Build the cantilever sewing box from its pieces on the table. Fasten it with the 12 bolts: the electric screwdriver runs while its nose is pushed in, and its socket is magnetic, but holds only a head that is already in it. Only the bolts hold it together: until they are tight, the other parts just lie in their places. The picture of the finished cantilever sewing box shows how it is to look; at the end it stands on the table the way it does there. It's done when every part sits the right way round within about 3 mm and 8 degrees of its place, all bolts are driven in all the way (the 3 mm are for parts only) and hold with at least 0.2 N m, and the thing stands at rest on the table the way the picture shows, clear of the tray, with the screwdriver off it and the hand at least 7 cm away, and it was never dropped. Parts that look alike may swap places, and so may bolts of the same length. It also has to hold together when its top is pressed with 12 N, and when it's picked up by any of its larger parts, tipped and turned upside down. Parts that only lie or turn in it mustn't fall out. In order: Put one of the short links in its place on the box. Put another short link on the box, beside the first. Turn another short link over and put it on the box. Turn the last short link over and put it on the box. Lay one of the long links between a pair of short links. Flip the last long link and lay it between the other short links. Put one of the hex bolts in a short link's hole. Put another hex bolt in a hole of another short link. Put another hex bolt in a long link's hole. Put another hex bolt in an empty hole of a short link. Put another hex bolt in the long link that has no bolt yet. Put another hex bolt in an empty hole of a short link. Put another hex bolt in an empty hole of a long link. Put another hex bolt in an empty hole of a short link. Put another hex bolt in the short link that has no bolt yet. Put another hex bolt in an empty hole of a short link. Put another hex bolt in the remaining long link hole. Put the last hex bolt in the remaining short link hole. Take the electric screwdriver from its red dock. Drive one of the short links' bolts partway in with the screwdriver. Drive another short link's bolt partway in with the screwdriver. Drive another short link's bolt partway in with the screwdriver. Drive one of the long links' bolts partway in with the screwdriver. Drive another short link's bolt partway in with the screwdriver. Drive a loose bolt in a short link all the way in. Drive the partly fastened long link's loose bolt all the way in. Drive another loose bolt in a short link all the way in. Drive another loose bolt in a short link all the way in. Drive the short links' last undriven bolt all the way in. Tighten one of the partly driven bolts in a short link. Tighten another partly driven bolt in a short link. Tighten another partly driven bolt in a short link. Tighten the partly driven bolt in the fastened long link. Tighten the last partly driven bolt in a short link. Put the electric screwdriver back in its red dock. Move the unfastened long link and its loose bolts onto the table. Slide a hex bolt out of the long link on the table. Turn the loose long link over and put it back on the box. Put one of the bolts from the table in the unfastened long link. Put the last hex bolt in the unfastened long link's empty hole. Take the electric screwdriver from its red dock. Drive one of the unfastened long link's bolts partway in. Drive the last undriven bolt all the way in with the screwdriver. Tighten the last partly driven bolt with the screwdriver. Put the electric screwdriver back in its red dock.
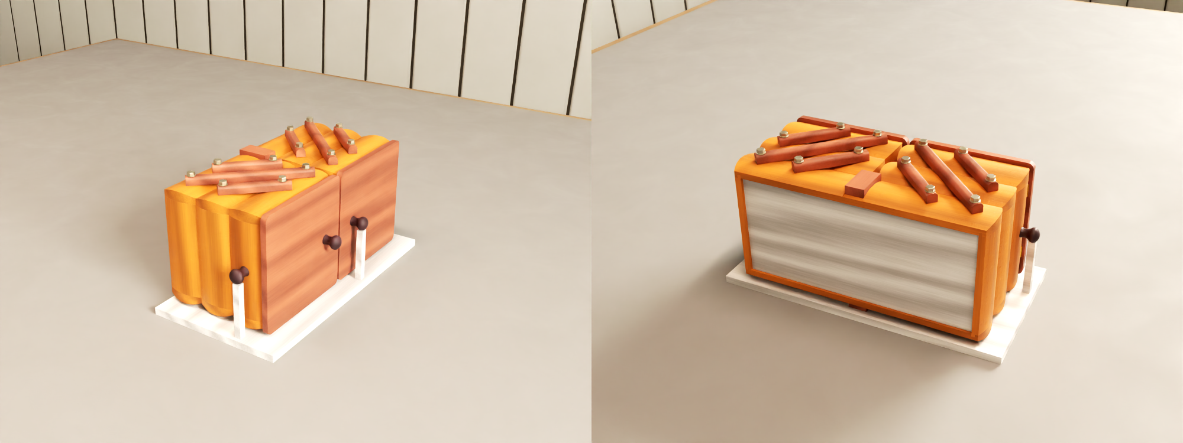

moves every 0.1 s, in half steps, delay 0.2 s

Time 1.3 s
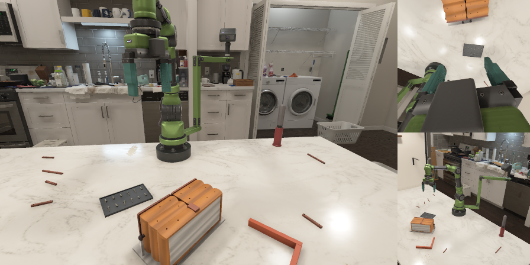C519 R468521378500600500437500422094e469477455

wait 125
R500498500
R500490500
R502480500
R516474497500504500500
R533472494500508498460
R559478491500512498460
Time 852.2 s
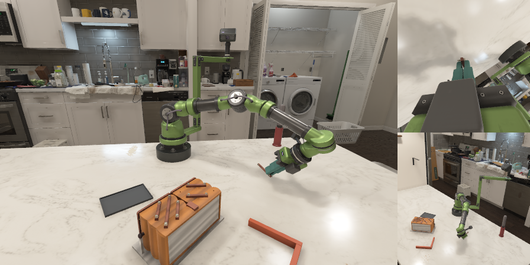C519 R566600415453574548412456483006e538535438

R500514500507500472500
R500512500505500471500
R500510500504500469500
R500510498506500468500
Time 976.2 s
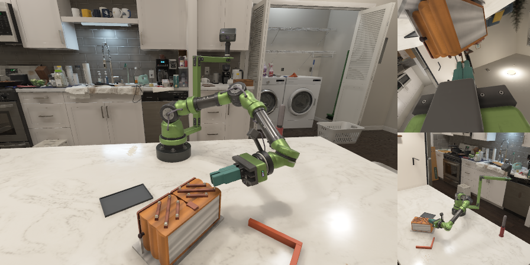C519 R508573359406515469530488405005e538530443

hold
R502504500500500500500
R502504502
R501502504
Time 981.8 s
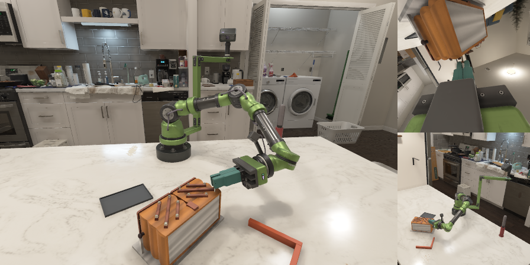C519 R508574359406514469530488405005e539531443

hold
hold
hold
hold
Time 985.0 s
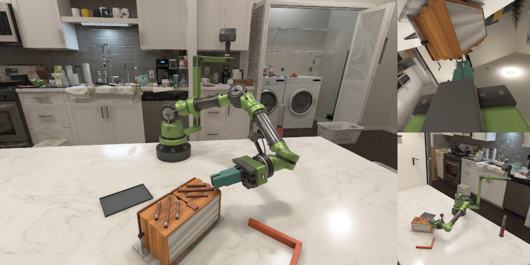C519 R508574359406514468530487406005e539531443

R502504500
R502504502
R503504504
R501504504
R500504502
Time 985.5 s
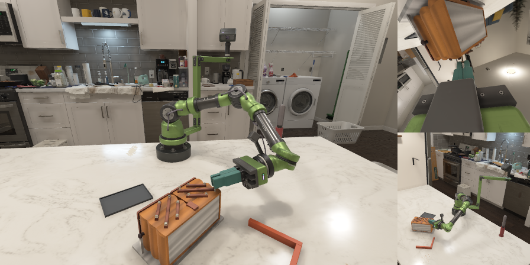C519 R508574359406514469530487405005e539532443

R498504500
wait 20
R500504498
R499502496500500500500
hold
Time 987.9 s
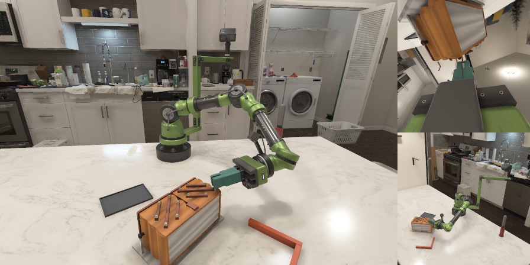C519 R508574359406514468530487405005e539531443

R500504498
hold
hold
R502504500
R502504502
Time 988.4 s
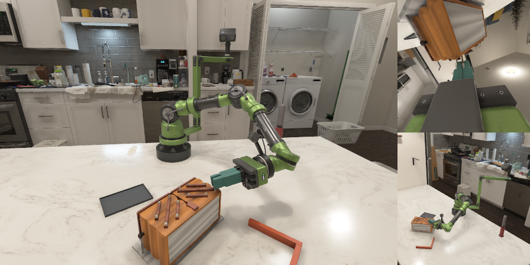C519 R508574359406513468530487405005e539532443

hold
R501504504
R498504502
R496504501
R498504498
R500504498
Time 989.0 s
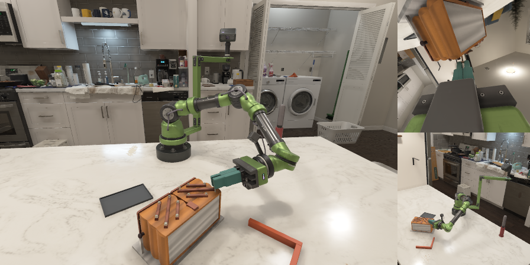C519 R508574359406513468530487406005e539532443

R502504500
R502504502
R501504504
R499504504
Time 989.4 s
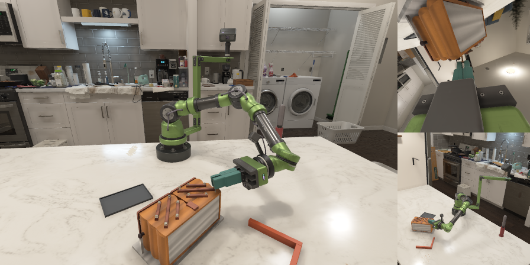C519 R508574359406513468530487405005e539532442

R498504502
R500504500
hold
hold
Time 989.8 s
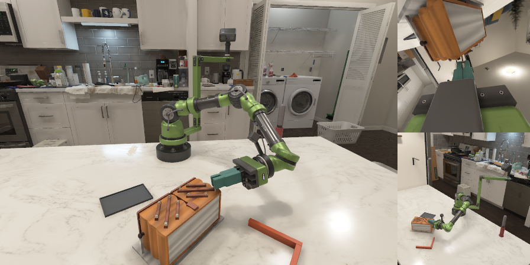C519 R508574359406513468530487406005e539532443

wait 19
R500504502
R499502506
R498500509500500500500
R497502507
R498504502
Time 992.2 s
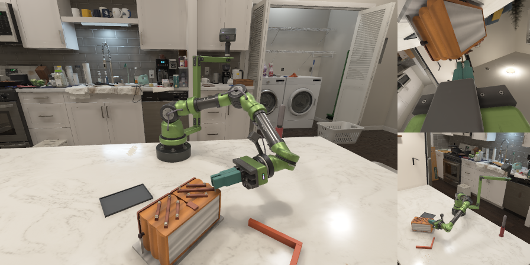C519 R508574360406513468530487406005e539531443

R500504502
hold
R501504504
hold
R498506502
R496506501
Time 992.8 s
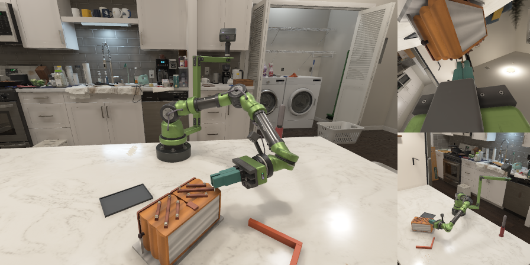C519 R508574360406513468530486406005e539531444

R498504498
hold
R502504498
R502504500
R501504504
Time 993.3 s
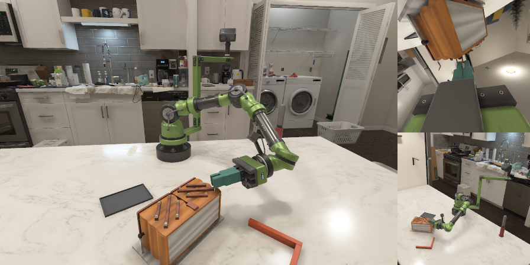C519 R508574360406513468530487405005e539532443

R499504506
R497504505
R496504503
hold
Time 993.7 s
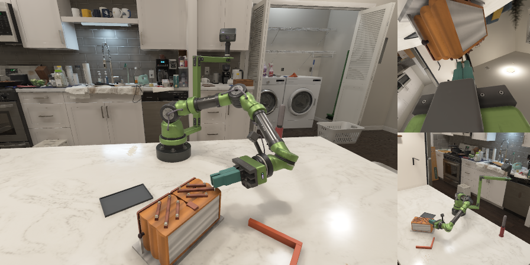C519 R508575360406513468530487406005e539531444

R502502498
hold
hold
hold
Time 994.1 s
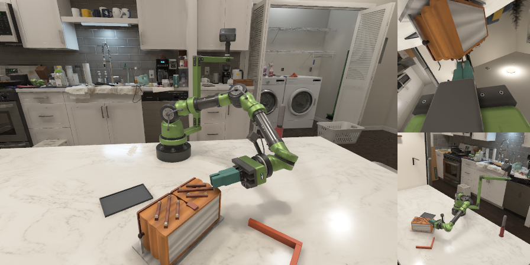C519 R507575360406513468530487406005e539531444

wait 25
R500502500500500500515
R500502500500500500505
hold
hold
hold
hold
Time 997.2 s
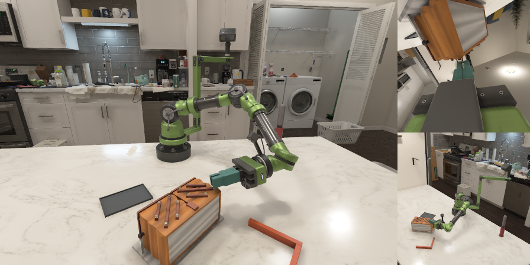C519 R507575360406513468530487405010e539532443

R500496500500500500505
R502488500
R502484502501498496500
R502490502506494487500
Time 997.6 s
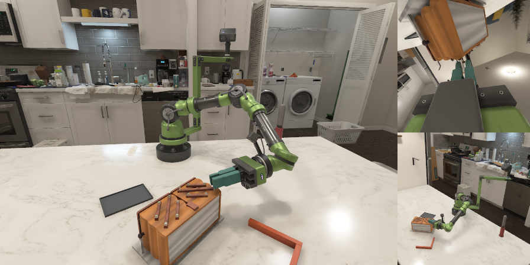C519 R507574360406513469530487405011e539531443

R500496502512488475500
R500496502516482465500
R503498504521478458525
R505500503524478455500
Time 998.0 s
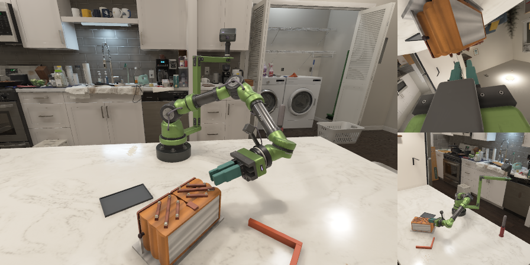C519 R508572360411527464535488407015e537523446

R502500502528478454500
R502498502528478456500
R505498503530478456500
R505500505532478455500
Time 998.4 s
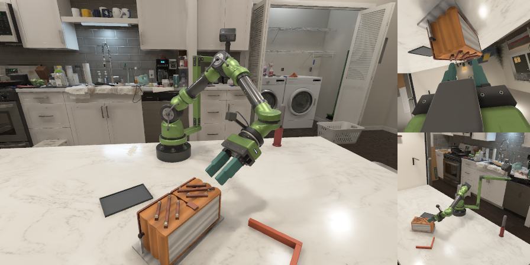C519 R508572361433562459547492412040e523502448

R503500506533480457500
R503500504533480459500
R502502502535480461500
R504502501537480461500
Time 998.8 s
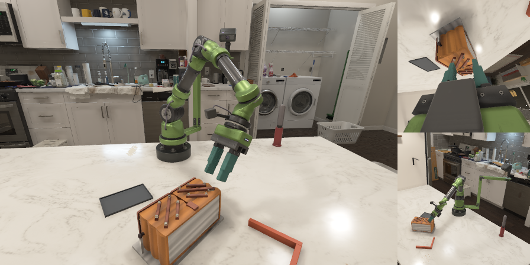C519 R509572362468590471560496420040e501487444

R505502503536482465500
R503502504533484469500
R500502502526486477500
R500502500517490485500
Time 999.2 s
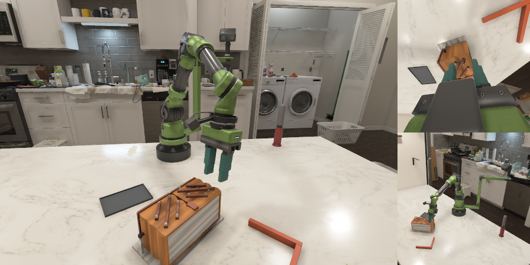C519 R510572362495600494569499428040e492487435

R500504500510496490500
R500506500
R498506500502500500500
hold
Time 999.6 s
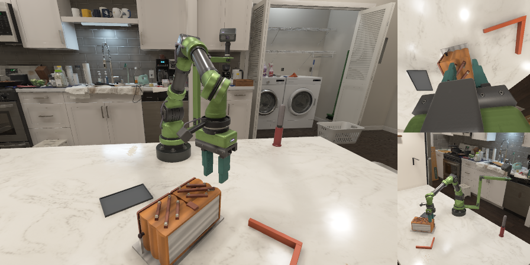C519 R510573362504600503572499431040e490488432

hold
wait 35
R500494500
R500486500500500500494
R500484500496494503500
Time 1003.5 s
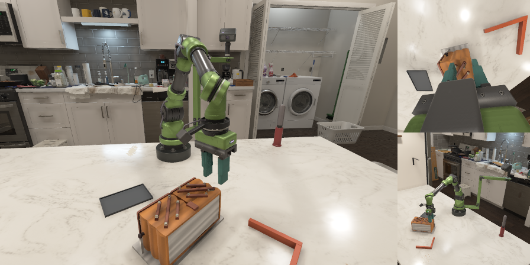C519 R510573363504600504572500431040e490489431

R500488498493484507500
R499496496488472510504
R499500492480460514500
R499502492474454515500
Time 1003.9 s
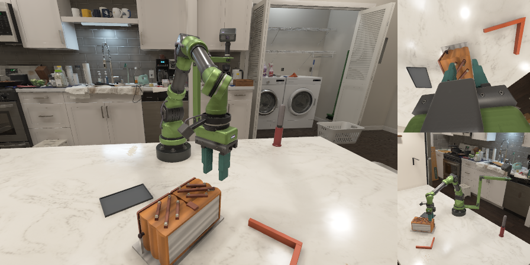C519 R510571362500600500578500437034e490487433

R498504490474452513500e498484533
R496506489474452511500
R496506489471452507500
R498508488471452505500
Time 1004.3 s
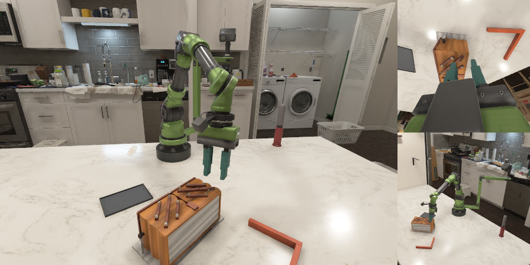C519 R509571360493598480595500468034e489484440

R498510490470452504500
R496508491471456499500
R497506492475462497500
R499506494483470497500
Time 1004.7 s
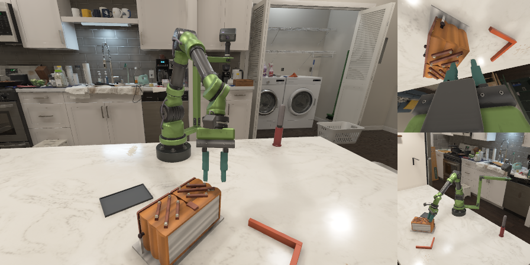C519 R509573358500592460600500499034e486481444

R499506496489482498500e479498498
R500506498494492499500
R500508500498496500500
R500510500
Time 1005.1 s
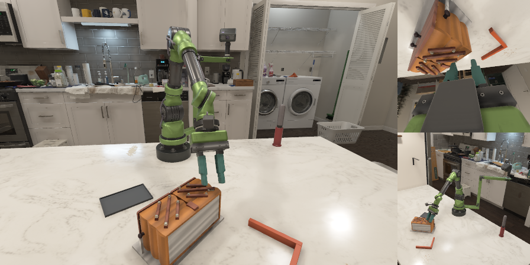C519 R509575357512585449597500523034e480480445

hold
hold
hold
hold
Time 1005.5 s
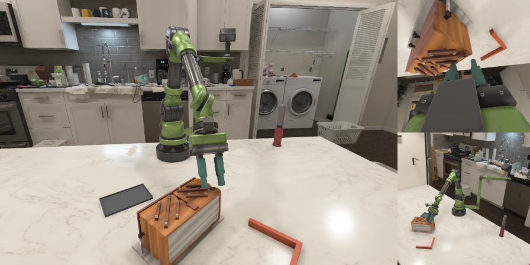C519 R509576357512585449597500524034e480480445

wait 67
R502502500498500498494
R502508500
R502512500498500498500e497502492
R500510500498500500504
R500508500
R500508502
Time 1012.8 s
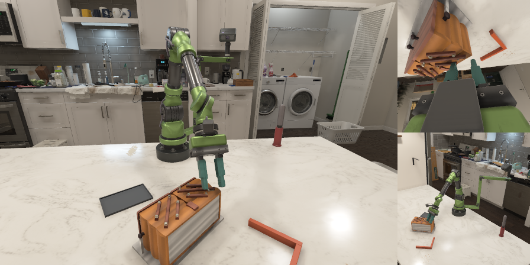C519 R509577357513584447597499524028e480480444

R498506500e493502493
R500504500
hold
hold
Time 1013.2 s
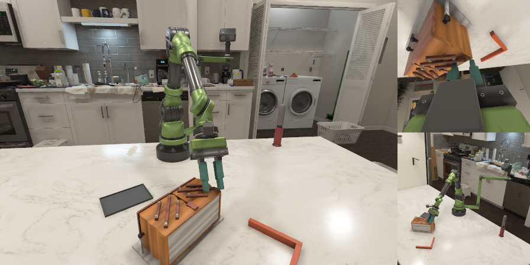C519 R509579357513584447597500524028e480481443

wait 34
R500500500500500500497
R500500500500500500496
R500500500500500500508
hold
R500500500500500500497
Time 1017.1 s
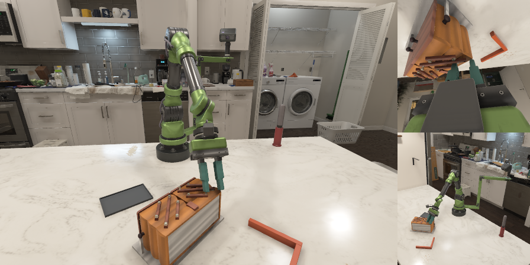C519 R509579357513584447597500524027e480481443

hold
hold
hold
R500500500500500500497
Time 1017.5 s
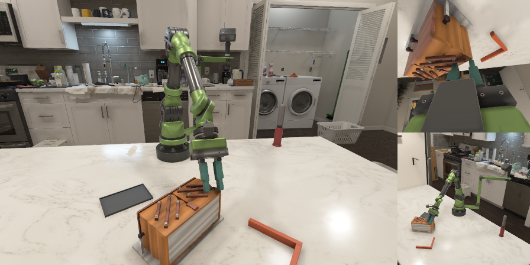C519 R509579357513584447597500524026e480481443

hold
R500500500500500500497
hold
hold
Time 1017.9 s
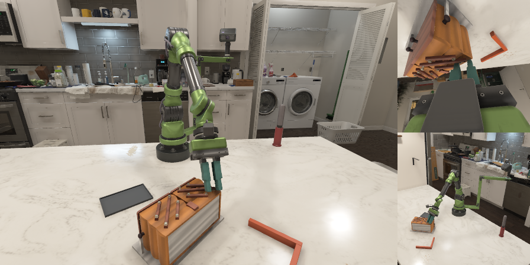C519 R509579357513584447597500524018e480481443

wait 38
R500498500
R500496498
R500492498
R500490498
R502488498
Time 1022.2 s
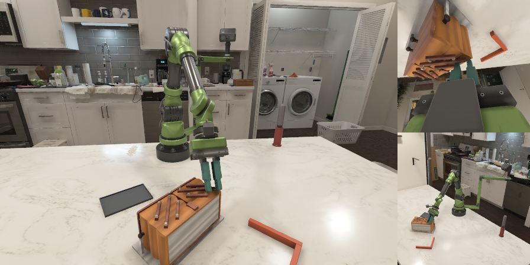C519 R509579357513584447597500524017e479481443

R500486500
R500486500
R498486500500506500500
R496484503500518500500
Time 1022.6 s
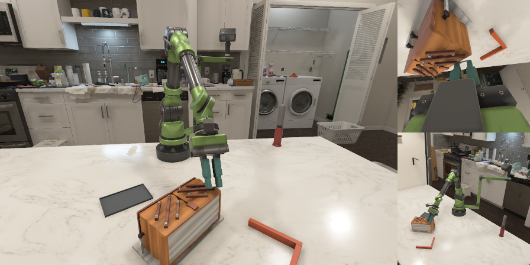C519 R509576356513584447597500524017e479480444

R487484506502532500500
R476484511504548499500
R464486513502556500500
R456490516502558502500
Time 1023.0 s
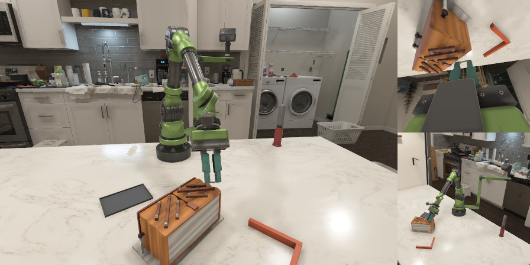C519 R508573357506584446599500511017e480480447

R451496519504560499500
R449498520504560499500
R447500520502560500500
R445504520502560500500
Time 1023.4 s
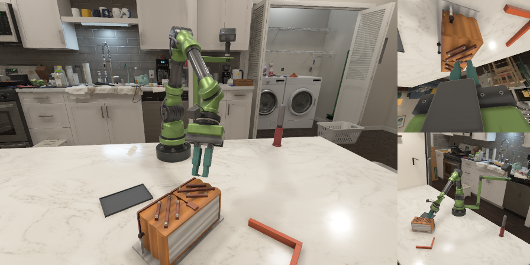C519 R498571361484585451595500468017e483479449

R443506523504560497500
R441506523504560497500
R441510521502558498500
R443512521502558498500e502508477
